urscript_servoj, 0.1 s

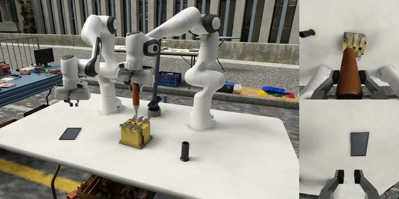R joints 0 -11 5 150 1 41 -197, 481 -331 216, 0 0 -100, 34 -94 0, 20. L joints 12 -11 24 128 5 62 -146, 448 60 347, 0 0 -100, 0 -100 0, 37. Camera 1435 523 689, -87 -34 -35, -36 93 0
servoj([-0.0080, -0.1953, 0.0802, 2.6249, 0.0236, 0.7136, -3.4336]) # right
rq_move(192) # right
servoj([0.2129, -0.2002, 0.4246, 2.2372, 0.0903, 1.0878, -2.5524]) # left
rq_move(137) # left

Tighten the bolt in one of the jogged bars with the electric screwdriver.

servoj([0.2128, -0.2022, 0.4238, 2.2367, 0.0914, 1.0886, -2.5533]) # left
rq_move(255) # left
